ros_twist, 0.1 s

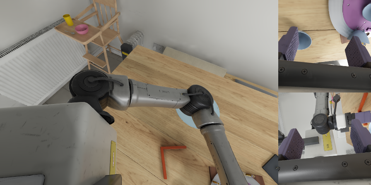R 561 -259 260, -23 97 -8, 6 -6 -100, 88. L 428 -114 104, 13 -12 -98, 74 -65 17, 88. Base. Camera 165 66 633, 4 49 -87, 100 -8 0

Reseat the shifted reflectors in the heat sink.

right_twist: {linear: {x: 0.000, y: 0.000, z: 0.000}, angular: {x: 0.00, y: 0.00, z: 0.00}}
right_gripper: {position: 0.088}
left_twist: {linear: {x: 0.088, y: 0.027, z: 0.034}, angular: {x: -0.25, y: -0.15, z: 1.34}}
left_gripper: {position: 0.088}
cmd_vel: {linear: {x: 0.000, y: 0.000}, angular: {z: 0.00}}
